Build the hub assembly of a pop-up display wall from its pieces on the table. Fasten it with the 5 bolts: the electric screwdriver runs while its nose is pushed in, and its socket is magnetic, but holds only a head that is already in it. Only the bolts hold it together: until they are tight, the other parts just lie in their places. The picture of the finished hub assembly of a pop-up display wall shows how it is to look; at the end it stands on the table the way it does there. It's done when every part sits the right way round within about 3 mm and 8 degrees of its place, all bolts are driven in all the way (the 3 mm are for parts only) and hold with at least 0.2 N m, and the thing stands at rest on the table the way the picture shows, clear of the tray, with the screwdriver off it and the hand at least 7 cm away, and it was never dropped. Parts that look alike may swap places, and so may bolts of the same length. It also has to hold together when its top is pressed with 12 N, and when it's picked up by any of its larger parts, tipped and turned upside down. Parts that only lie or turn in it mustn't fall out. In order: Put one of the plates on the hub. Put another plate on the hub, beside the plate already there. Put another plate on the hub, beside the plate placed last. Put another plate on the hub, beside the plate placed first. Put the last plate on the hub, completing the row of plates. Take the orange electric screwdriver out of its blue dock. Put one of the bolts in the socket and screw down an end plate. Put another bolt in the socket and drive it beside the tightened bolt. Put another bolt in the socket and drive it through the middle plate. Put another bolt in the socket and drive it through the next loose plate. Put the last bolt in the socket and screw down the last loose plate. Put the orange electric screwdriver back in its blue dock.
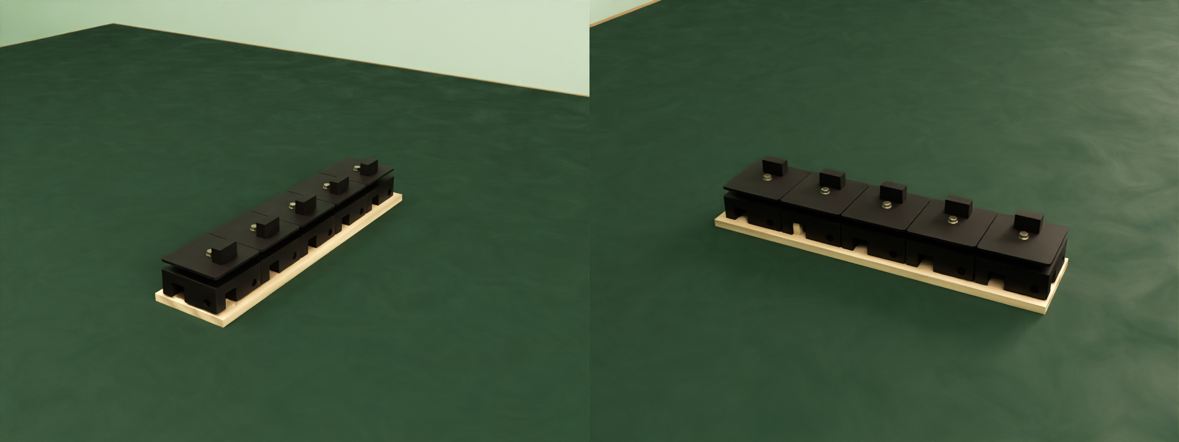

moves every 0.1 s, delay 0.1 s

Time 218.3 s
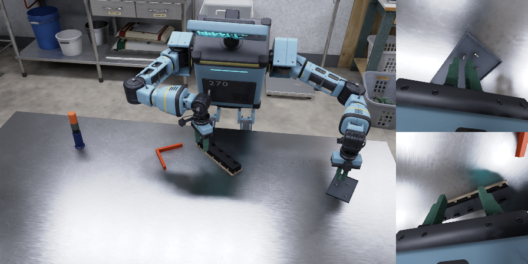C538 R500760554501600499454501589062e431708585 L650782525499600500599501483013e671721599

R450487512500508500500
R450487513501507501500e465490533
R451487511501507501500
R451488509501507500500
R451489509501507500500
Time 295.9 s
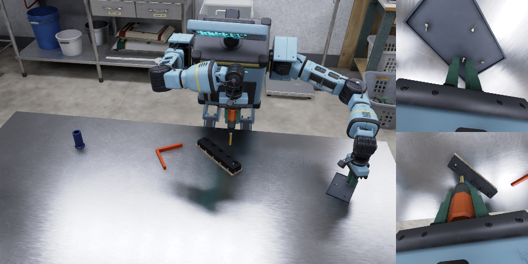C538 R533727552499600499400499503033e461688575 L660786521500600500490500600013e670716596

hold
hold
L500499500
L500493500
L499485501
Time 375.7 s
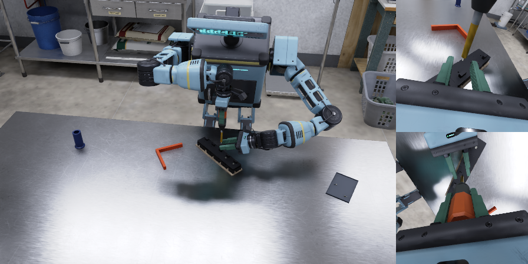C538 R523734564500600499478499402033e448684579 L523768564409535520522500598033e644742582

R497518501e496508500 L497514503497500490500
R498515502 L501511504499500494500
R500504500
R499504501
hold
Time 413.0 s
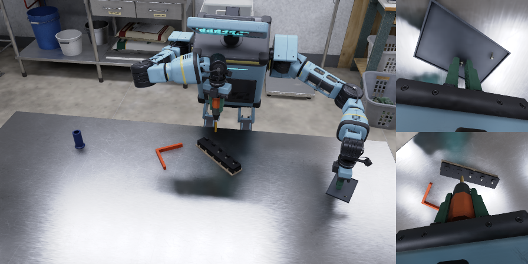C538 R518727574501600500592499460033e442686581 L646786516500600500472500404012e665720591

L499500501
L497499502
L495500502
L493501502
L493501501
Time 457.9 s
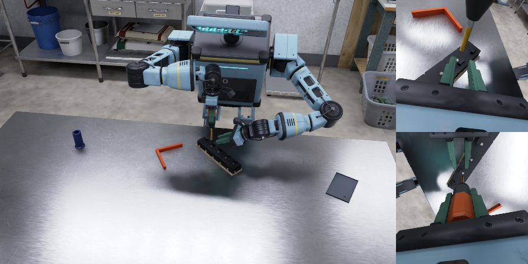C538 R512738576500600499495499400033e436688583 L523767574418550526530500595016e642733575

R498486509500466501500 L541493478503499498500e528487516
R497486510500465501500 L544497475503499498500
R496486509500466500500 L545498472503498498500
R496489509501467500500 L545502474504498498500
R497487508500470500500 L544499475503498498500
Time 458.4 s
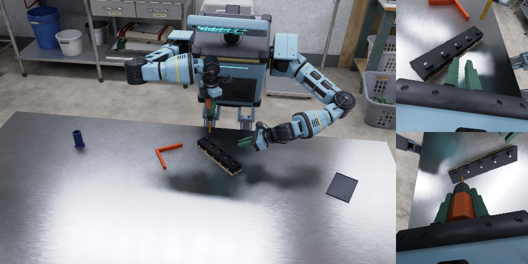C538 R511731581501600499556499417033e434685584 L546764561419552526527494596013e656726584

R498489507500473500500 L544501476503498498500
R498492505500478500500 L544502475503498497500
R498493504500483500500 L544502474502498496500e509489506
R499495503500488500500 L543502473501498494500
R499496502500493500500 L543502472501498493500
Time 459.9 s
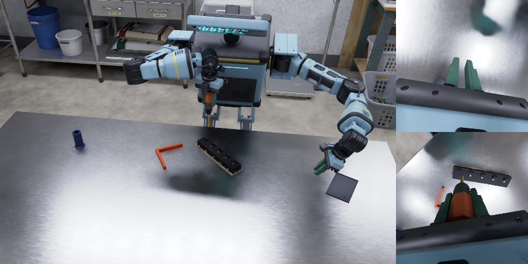C538 R510726584501600499588499452033e434686585 L623767519459590513512491599013e664711586

L549508473493500479500
L548511473493500480500e491495488
L542516476494500482500
L535521480495500485500
L523523487496500490500
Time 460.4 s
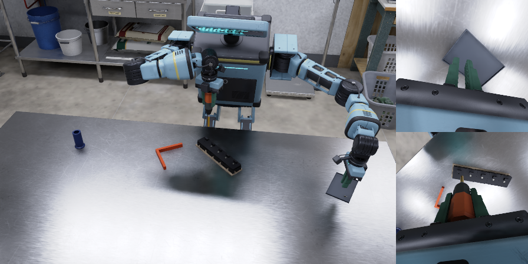C538 R510726584501600499588499452033e434686585 L648773506492600503510498599013e659709581

L512523493498500494500
L505518497499500497500
L501512500
L500506501
hold
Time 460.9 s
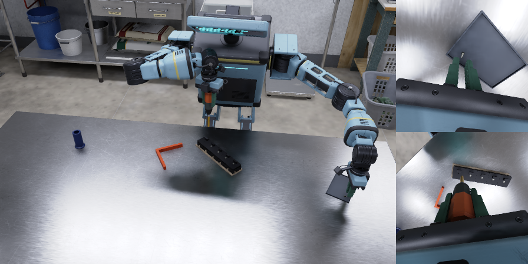C538 R510726584501600499588499452033e434686585 L653782504500600500510500599013e656712578

hold
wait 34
L499501499500502500500
L496501499499506500500
L495502500499508500500
L496502500500507500500
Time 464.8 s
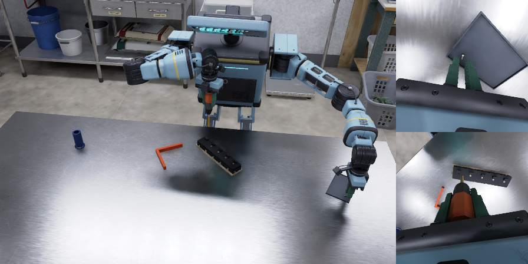C538 R510726584501600499588499452033e434686585 L652783503500600500514500599013e656713578

L496503500500506500500
L496504500500505500500
L498504500500503500500
L499504500
L500503500500501500500
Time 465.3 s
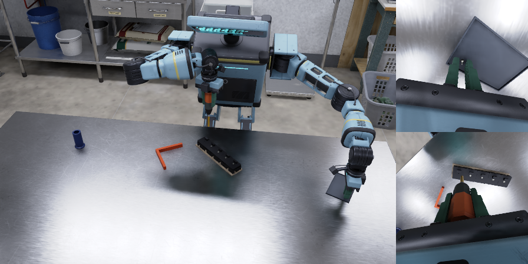C538 R510726584501600499588499452033e434686585 L650784503500600499524501597013e656714578

L500502500
L499501500
L499502500
L500502499
L500502499
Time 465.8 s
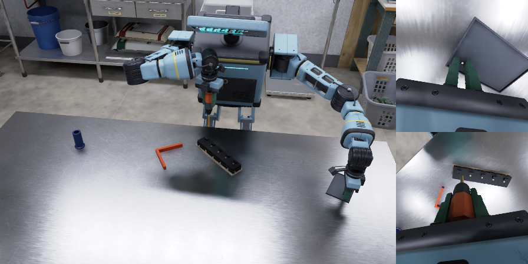C538 R510726584501600499588499452033e434686585 L650786503500600499525501597013e655714578

L500500500
hold
hold
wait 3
L500500499
hold
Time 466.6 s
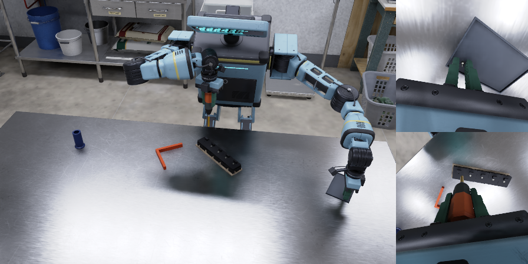C538 R510726584501600499588499452033e434686585 L650786503500600499525501597013e655714578

L500501500
L500501500
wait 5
L500501500500500500494
hold
hold
hold
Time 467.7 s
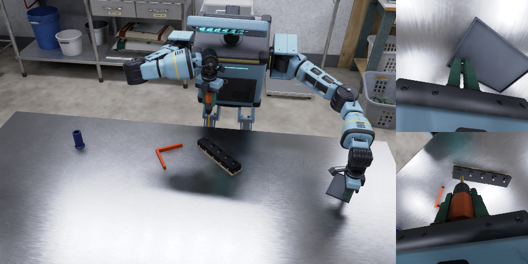C538 R510726584501600499588499452033e434686585 L650786503500600499525501597006e655714578

hold
L499501502
L497500504
L496500505
L497500505
L497500505
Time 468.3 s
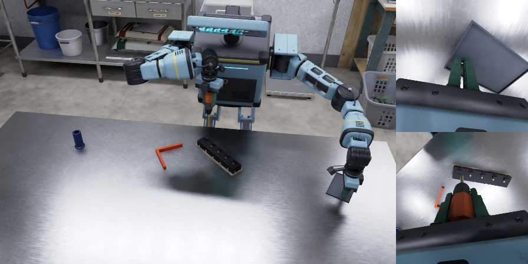C538 R510726584501600500588499452033e434686585 L649786504500600499525501597006e656714579

L497500505
hold
L500500501500500500507
hold
hold
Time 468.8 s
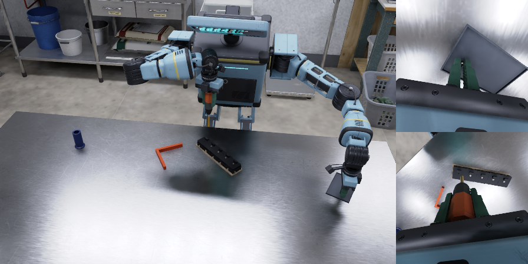C538 R510726584501600499588499452033e434686585 L648786506500600499525501597013e658714580

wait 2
L502500500
L505500499
L506500498
L505501498
L504501499
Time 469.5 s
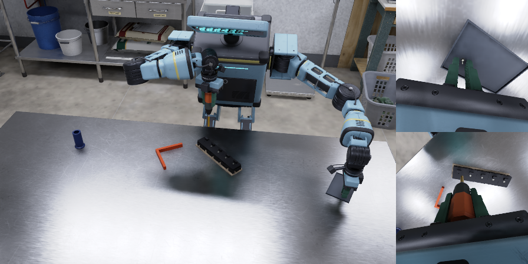C538 R510726584501600499588499452033e434686585 L649786506500600499525501597013e657714580

hold
hold
hold
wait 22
L500501500500500500487
hold
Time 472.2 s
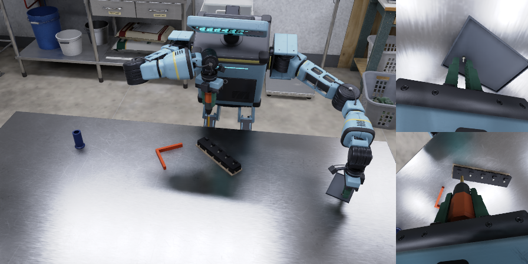C538 R510726584501600499588499452033e434686585 L650786505500600499525501597013e657714580

hold
hold
L500498500
L499492499
L497483500
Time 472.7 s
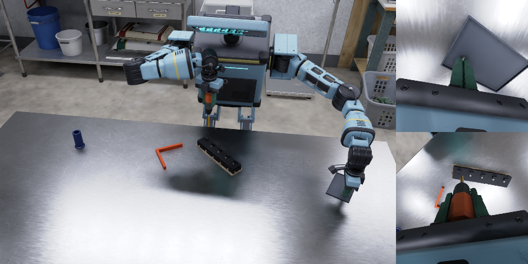C538 R510726584501600500588499452033e434686585 L650785505500600500525500597002e657714580

L494472504500500502500
L486468510502500505500
L472473517504501508500
L460481523505502511500
L454488526506502513500e508496509
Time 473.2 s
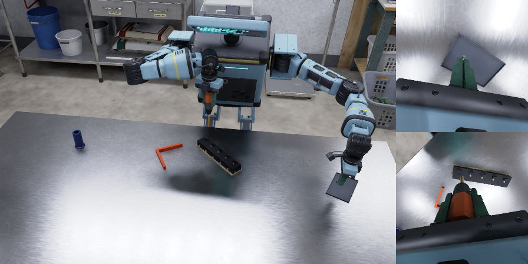C538 R510726584501600499588499452033e434686585 L641772511492600503526500597002e661710583

L452493528506501514500
L451495529506501514500
L451498530506502514500
L452498528505502514500
L452499527505501514500
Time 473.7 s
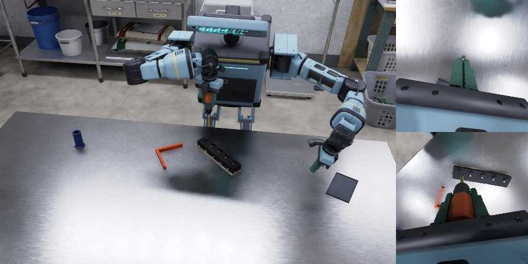C538 R510726584501600500588499452033e434686585 L613768527466593514530497595002e665711588

L452500528506501514500e501505503
L451500528506501515500
L451499527505501515500
L451499528505501514500
L452498528505501514500
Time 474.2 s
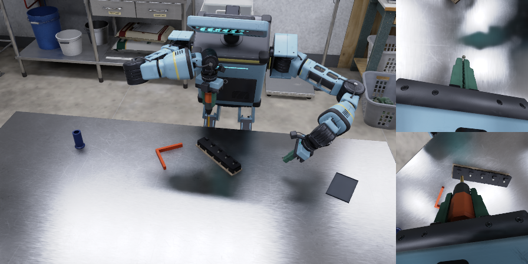C538 R510726584501600499588499452033e434686585 L589768541445581522533496594002e665714589

L452498528505501514500
L450497527504501514500e493512495
L450497526504501514500
L451498525505501514500
L452498525505501514500
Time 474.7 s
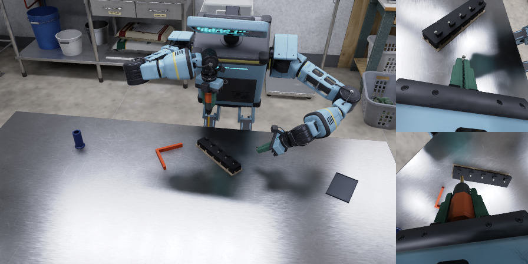C538 R510726584501600500588499452033e434686585 L562766556428562530536496593002e662721587

L453498527504501514500
L454498528504501514500e484520496
L455498527504500514500
L455497526504500513500
L455497527504500511500
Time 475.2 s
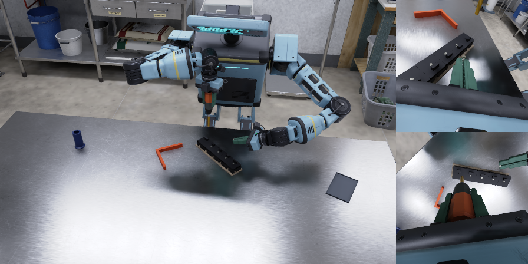C538 R510726584501600499588499452033e434686585 L536765570415539535538498593002e653733584

L457496525503500510500
L460497521502500508500
L465499517501500505500e476514492
L472500512501500503500
L479500508
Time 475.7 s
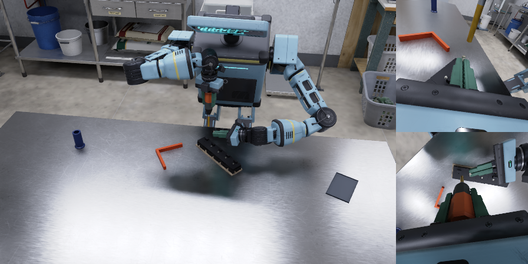C538 R510726584501600500588499452033e434686585 L513764582410524537539500592002e637746581

L485500505
L491500503
hold
hold
hold
L500500500
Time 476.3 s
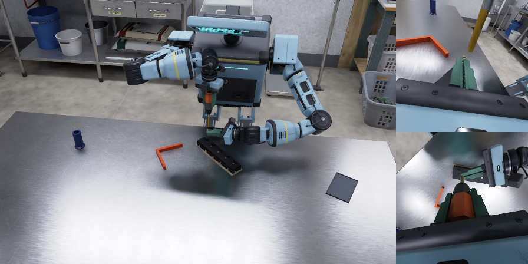C538 R510726584501600499588499452033e434686585 L509764584410524537538500592002e633747579

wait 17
R499501499
R498502497
R498504497
R498505498
R499505499
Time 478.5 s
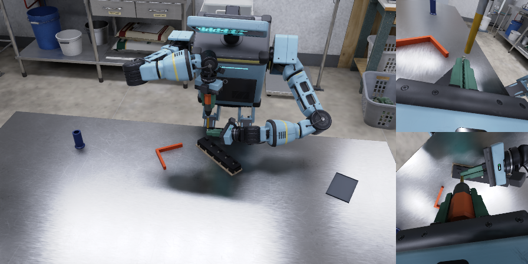C538 R509728583501600500588499452033e433688585 L509764584410524537538500592002e633747579

R499504500
R499503500
hold
R500499500
hold
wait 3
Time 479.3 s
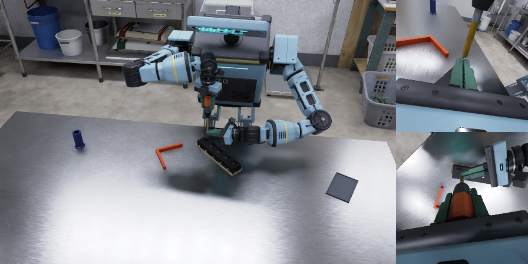C538 R508730583501600499588499452033e432689585 L509764584410524537538500592002e633747579

hold
R500500500
hold
R500500499
R500500499
R501500500
hold
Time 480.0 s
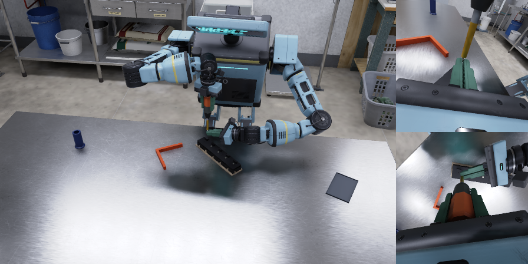C538 R509730583501600500588499452033e432689585 L509764584410524537538500592002e633747579

R500500501
R498500501
R497500500 L500499500
R499500499
R500500498
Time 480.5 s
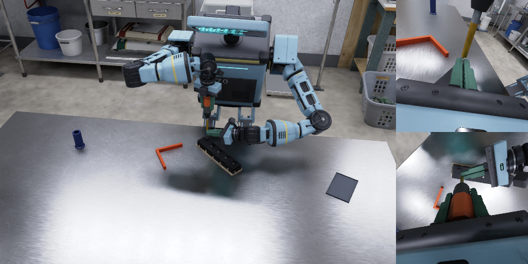C538 R508731583502600500588498452033e432689586 L509764584410524537538500592002e633747579

R501500499
R501499501
hold
hold
hold
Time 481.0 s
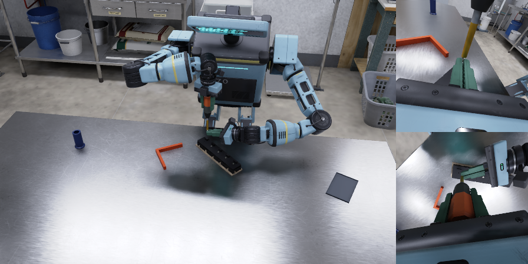C538 R508730583501600500588499452033e432689585 L509764584410524537538500592002e633747579

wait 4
R500500500500503500500
R500500500500515500500
R500500500500528500500
R500500500500537500500
R500499500500541500500e498490503
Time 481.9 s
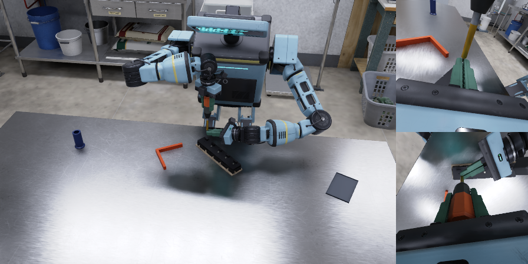C538 R508731583501600499570499429033e432688585 L509764584410524537538500592001e633747579

R500499500500543500500 Le500499499
R500499500500543500500e499489502
R500501501500543500500
R500496499499542501500
R499501500500539501500
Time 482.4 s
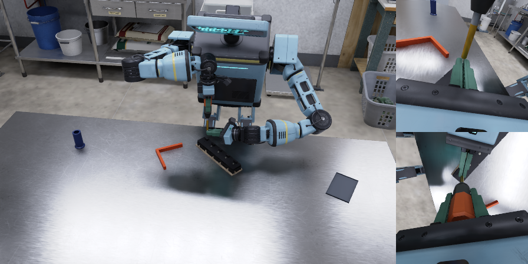C538 R508731583501600499497499400033e431683587 L509764584410523537538500592001e633746579

R499500499500534501500e500492502
Le500500499
hold
R500498500499498501500
hold
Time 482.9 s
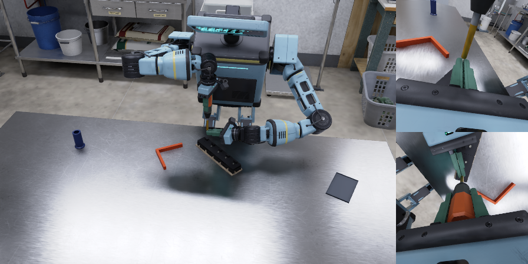C538 R508731583500600499461499408033e432680587 L509764584410524537538500592001e633746579

hold
hold
hold
hold
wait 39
L500500500500500500532
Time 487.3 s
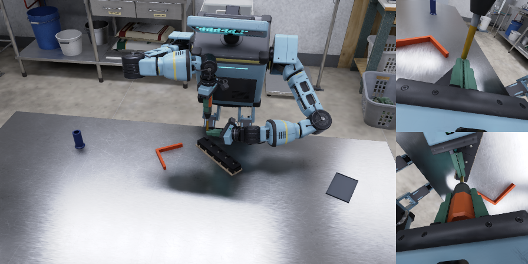C538 R508731583500600499461499408033e432680587 L509764584410524537538500592001e633746579

hold
hold
hold
hold
hold
R500500501 L500503501499500498500
